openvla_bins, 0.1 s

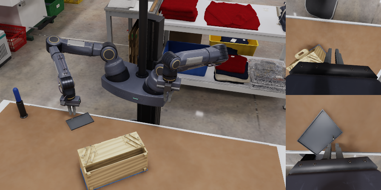R -432 109 1706, -2 79 62, -100 -8 7, 13. L 123 18 1397, -2 78 62, 98 15 -15, 11. Base. Camera 1186, 2 -79 -62

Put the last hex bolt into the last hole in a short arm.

128 129 128 128 127 127 30 128 128 128 128 128 128 26 128 128 128
